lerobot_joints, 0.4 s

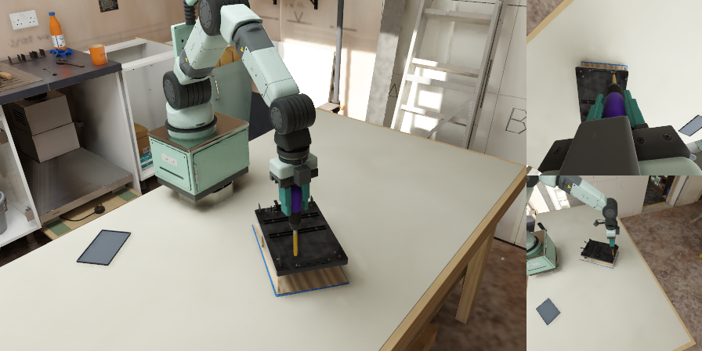R joints 15 40 -3 85 4 54 2, 533 -184 254, 2 1 -100, -35 -93 -2, 34. Camera 1074 -874 838, -59 64 -50, 75 66 -3
{"j1.pos": 14.5, "j2.pos": 40.5, "j3.pos": -3.2, "j4.pos": 85.0, "j5.pos": 4.1, "j6.pos": 53.8, "j7.pos": 1.8, "grip.pos": 36}

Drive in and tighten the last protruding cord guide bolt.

{"j1.pos": 18.6, "j2.pos": 40.2, "j3.pos": -0.6, "j4.pos": 90.3, "j5.pos": 7.3, "j6.pos": 46.1, "j7.pos": -3.0, "grip.pos": 0}
